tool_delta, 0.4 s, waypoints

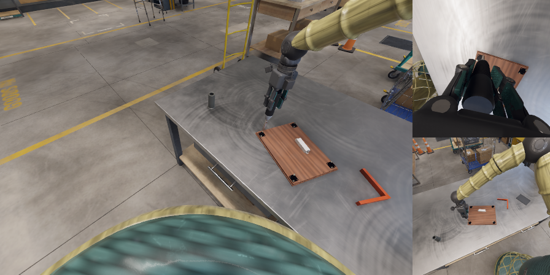R 290 463 580, -3 100 -5, 95 4 32, 35. Camera 663, 0 77 64, 100 0 0

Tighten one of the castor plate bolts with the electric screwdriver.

R498500505500500500465
